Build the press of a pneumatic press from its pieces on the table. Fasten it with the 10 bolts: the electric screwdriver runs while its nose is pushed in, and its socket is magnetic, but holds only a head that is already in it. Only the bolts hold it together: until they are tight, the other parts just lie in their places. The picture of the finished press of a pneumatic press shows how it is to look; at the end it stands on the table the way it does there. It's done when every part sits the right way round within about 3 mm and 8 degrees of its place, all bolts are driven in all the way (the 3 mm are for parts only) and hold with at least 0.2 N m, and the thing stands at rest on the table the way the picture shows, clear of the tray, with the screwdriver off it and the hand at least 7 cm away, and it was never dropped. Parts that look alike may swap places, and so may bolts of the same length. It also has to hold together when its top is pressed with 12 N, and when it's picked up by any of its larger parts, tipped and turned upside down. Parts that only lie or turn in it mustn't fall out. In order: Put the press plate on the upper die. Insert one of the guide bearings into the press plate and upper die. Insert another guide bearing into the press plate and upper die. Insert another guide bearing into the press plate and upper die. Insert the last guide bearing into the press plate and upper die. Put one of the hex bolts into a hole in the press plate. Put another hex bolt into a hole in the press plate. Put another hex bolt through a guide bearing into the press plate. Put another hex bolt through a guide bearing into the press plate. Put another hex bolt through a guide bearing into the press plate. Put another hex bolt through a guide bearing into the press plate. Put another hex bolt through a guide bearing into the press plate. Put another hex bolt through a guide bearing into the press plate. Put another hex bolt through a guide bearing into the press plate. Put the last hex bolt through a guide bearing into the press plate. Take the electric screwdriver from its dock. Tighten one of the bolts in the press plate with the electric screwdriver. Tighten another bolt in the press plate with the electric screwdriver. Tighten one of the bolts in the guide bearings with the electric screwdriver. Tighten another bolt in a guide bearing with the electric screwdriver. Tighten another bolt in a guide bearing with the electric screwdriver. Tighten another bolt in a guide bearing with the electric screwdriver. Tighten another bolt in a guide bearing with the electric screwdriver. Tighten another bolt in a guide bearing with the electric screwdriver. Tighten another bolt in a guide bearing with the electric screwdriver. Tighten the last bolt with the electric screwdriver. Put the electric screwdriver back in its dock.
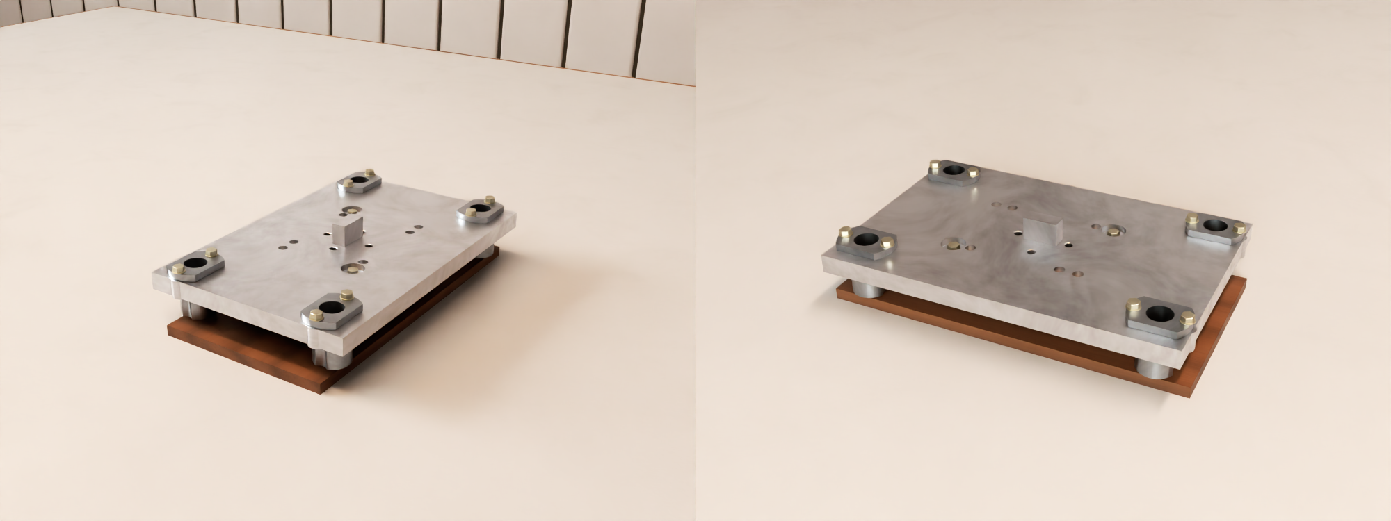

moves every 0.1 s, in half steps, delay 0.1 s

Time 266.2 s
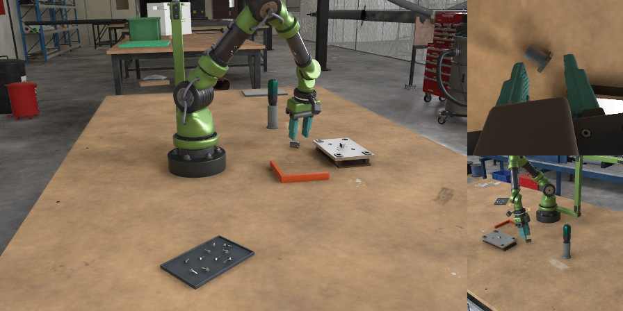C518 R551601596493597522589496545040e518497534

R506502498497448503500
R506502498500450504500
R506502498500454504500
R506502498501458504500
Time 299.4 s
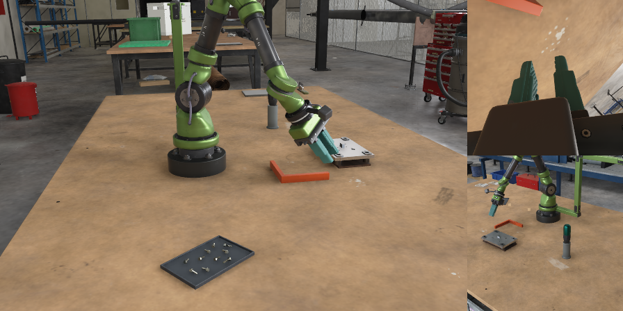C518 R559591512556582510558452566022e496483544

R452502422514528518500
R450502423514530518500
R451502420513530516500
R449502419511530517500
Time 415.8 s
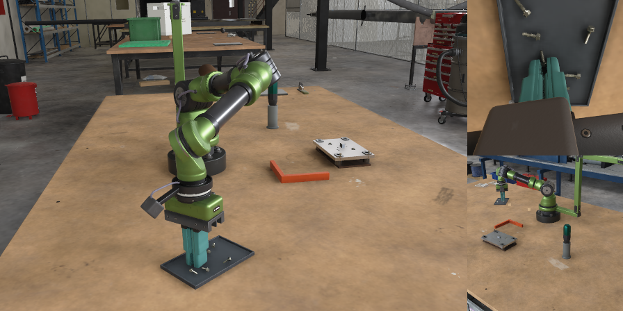C518 R482609423500600500585500447006e514533491

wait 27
R500496500
R501490502
R504480500497500499500
R512474497493502494500
R527472492488500492500
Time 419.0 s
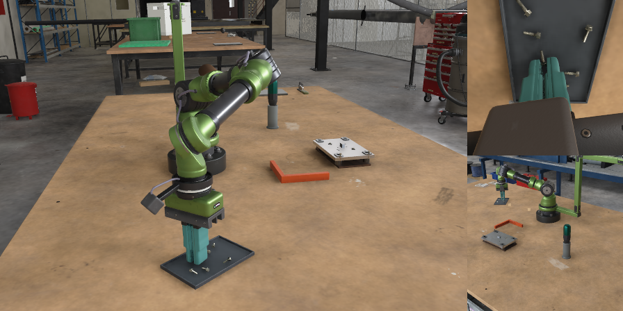C518 R482607423500600499585499447006e514531492

R548472485482496488500
R571474483478492487500
R588476483474488489500
R597478483470486490500e544490547
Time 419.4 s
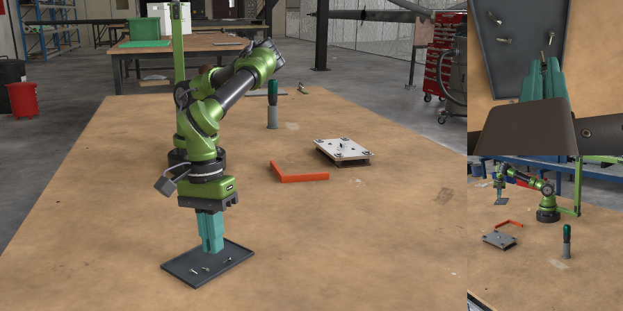C518 R490602421508599489585488449006e517526497

R599478485471484492500
R600480493474484493500
R598482504474482495500
R601488512474482499500
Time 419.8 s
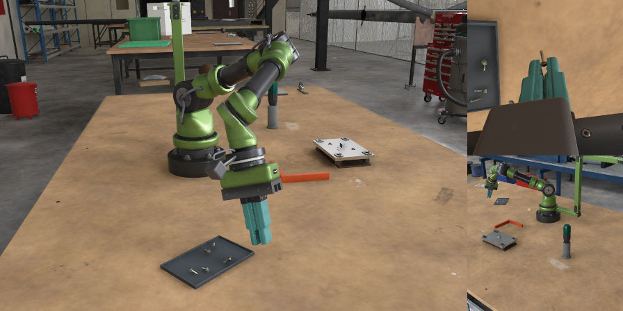C518 R514596418518593468589471465006e526524508

R605492515475482501500e547512565
R604494517475480501500
R601494521475480503500
R596492527477482502500
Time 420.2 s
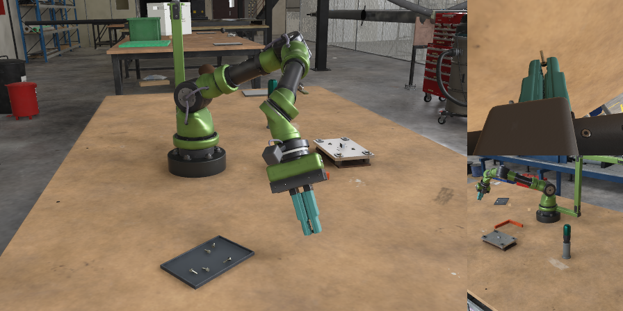C518 R536594421524585454593466485006e536525522

R595494534477480502500e533522567
R593494539476480505500
R590490544476480505500
R589490551476482505500
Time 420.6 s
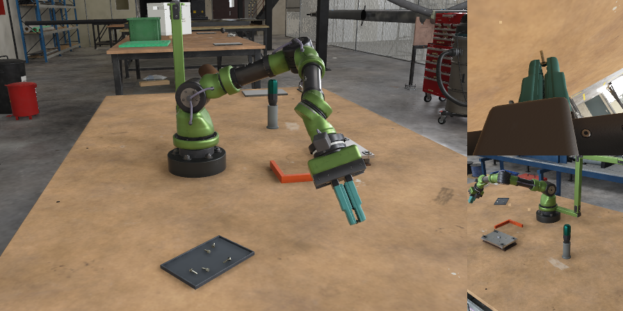C518 R557592429529577443595468505006e543530537

R587492558476482505500
R588492560476482505500e514534578
R582492562478482504500
R578494566478482504500
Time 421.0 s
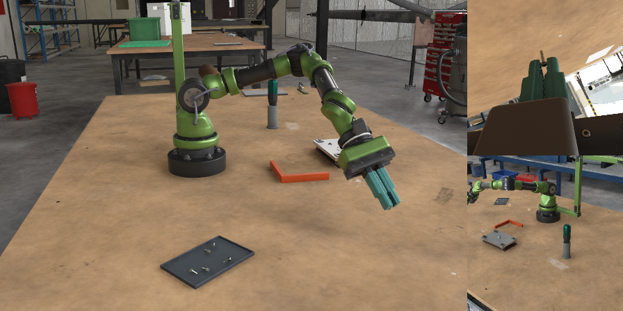C518 R576590441535567434594474523006e546535554

R572494568477482502500
R569498572477484502500e495546575
R565500578477484502500
R565502582479484502500
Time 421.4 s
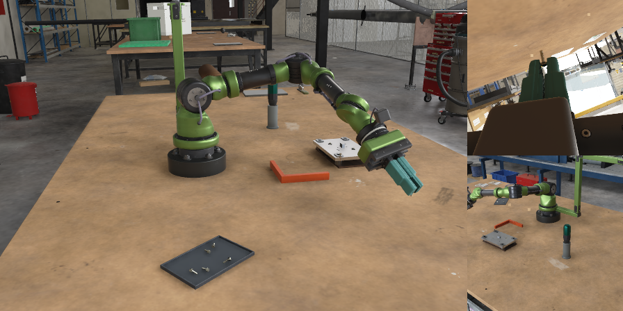C518 R592589456542556429590482539006e546543570

R561502584479486502500
R558502587478486500500
R555500590480486499500e472542565
R549500592480488499500
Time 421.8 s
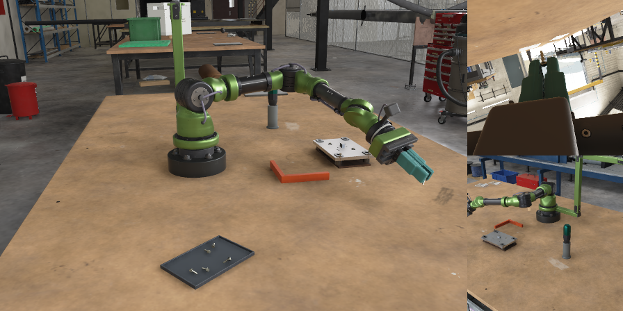C518 R606590475550544425585490551006e541552586

R543500597482488498500
R534500598484488498500
R528496592484490498500
R523496590486492497500
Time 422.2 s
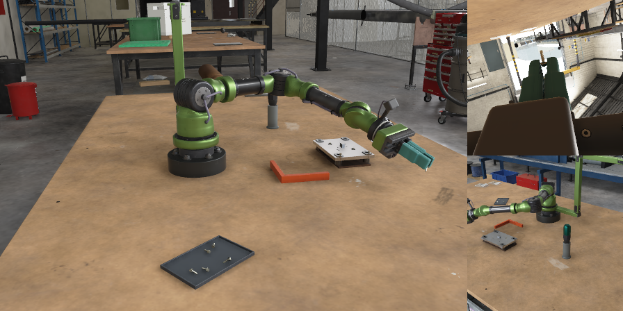C518 R615589496557533425580497560006e534556599

R517500592488492496500
R510500597488494496500
R504500602488494496500
R496502605490496495500
